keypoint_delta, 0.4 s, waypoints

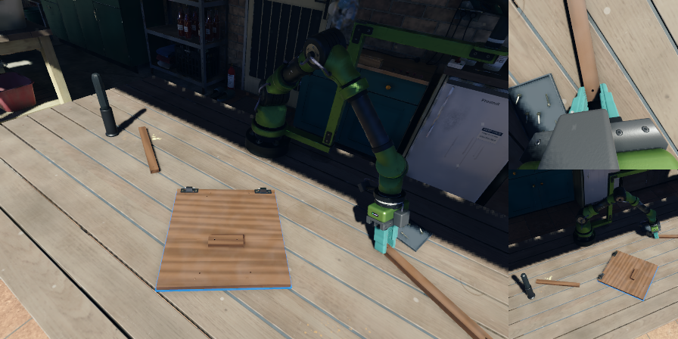R 384 576 445, 17 94 -29, -86 0 -51, 25. Camera 593, 5 62 78, 100 -8 0

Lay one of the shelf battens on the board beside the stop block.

R487338479456511533503511554
